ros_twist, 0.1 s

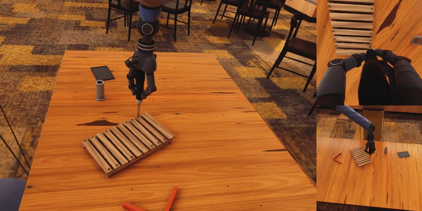R 729 14 161, -3 -2 -100, -49 87 0, 16, tips 0 -18 174, 15 23 178, -15 17 176. Base. Camera 592 -812 708, 20 79 -58, 98 -18 10

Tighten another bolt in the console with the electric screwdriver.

twist: {linear: {x: 0.000, y: 0.000, z: 0.000}, angular: {x: 0.00, y: 0.00, z: 0.00}}
gripper: {position: 0.001}
thumb: {thumb_x: 0.000, thumb_y: 0.000, thumb_z: 0.000}
index: {index_x: 0.000, index_y: 0.000, index_z: 0.000}
middle: {middle_x: 0.000, middle_y: 0.000, middle_z: 0.000}
cmd_vel: {linear: {x: 0.000, y: 0.000}, angular: {z: 0.00}}
